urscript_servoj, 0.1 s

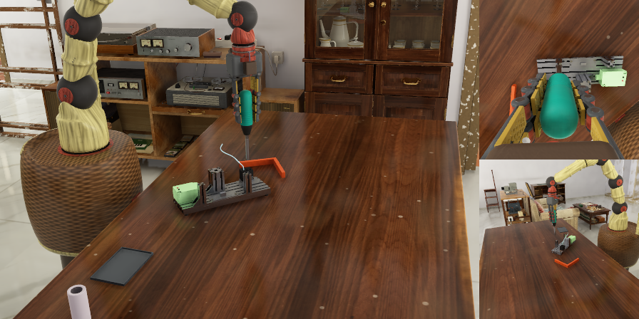R joints 5 15 11 90 0 64 43, 618 -49 279, -1 1 -100, -75 -66 0, 36. Torso joints 139. Base. Camera 1085 -1554 809, -29 87 -39, 95 29 -4
servoj([0.0893, 0.2676, 0.1954, 1.5690, 0.0034, 1.1106, 0.7511])
rq_move(186)
set_torso([0.139])
set_base([0.000, 0.000, 0.0000])

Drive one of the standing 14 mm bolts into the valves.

servoj([0.0894, 0.2672, 0.1945, 1.5681, 0.0035, 1.1125, 0.7510])
rq_move(205)
set_base([0.000, 0.000, -0.0001])
